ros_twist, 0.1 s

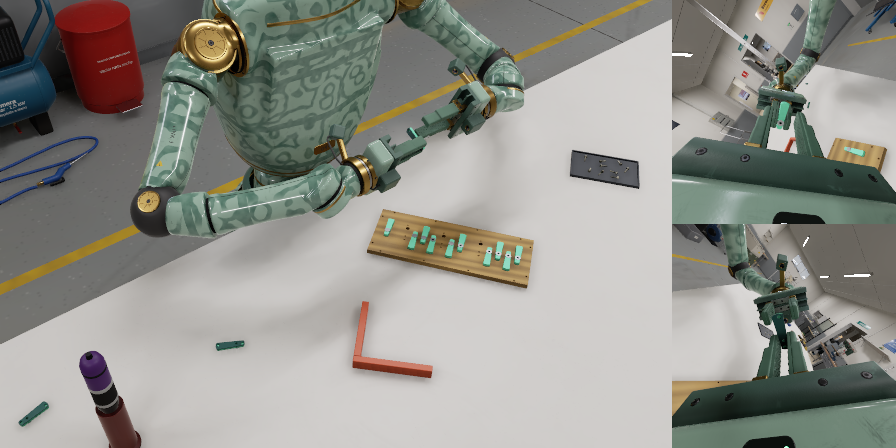R 458 -13 976, 0 100 0, 41 0 91, 11. L 434 31 988, -3 -100 1, -41 0 -91, 30. Base. Camera 1151 -735 1704, -58 45 -68, 61 79 1

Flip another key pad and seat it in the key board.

right_twist: {linear: {x: -0.003, y: 0.004, z: 0.003}, angular: {x: -0.01, y: 0.02, z: 0.06}}
right_gripper: {position: 0.008}
left_twist: {linear: {x: 0.000, y: 0.000, z: 0.000}, angular: {x: 0.00, y: 0.00, z: 0.00}}
left_gripper: {position: 0.030}
cmd_vel: {linear: {x: 0.000, y: 0.000}, angular: {z: 0.00}}
